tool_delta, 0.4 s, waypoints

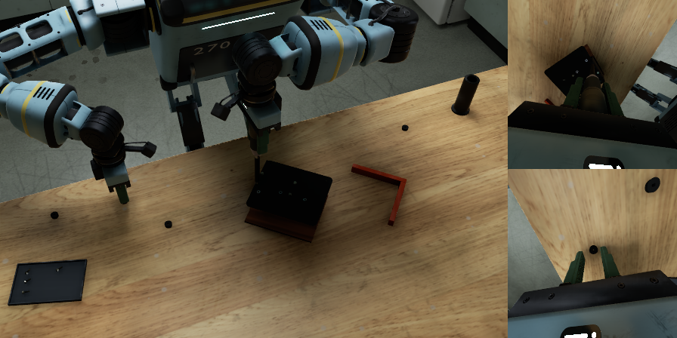R -313 986 763, 0 100 0, 35 0 -94, 30. L 1 801 749, 0 100 0, -43 0 91, 35. Camera 1022, -1 77 64, 100 1 0

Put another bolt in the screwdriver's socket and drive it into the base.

R500500500500500500500 L500500504500500500465
